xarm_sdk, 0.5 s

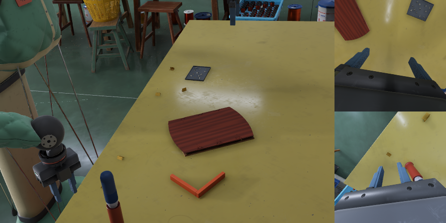R 487 -525 919, 0 0 -100, 54 84 0, 38. L 835 367 1113, 0 0 -100, 0 100 0, 110. Camera 1040 -1172 1655, -28 80 -54, 96 28 -9
right.set_servo_cartesian([487.2, -525.4, 918.8, 179.9, -0.2, 147.5])
right.set_gripper_position(294)
left.set_servo_cartesian([835.3, 366.6, 1113.0, 180.0, -0.2, 180.0])
left.set_gripper_position(850)

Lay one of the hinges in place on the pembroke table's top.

right.set_servo_cartesian([483.0, -523.9, 815.1, 179.9, -0.4, 104.0])
left.set_servo_cartesian([835.3, 366.4, 1112.9, 180.0, -0.2, 180.0])
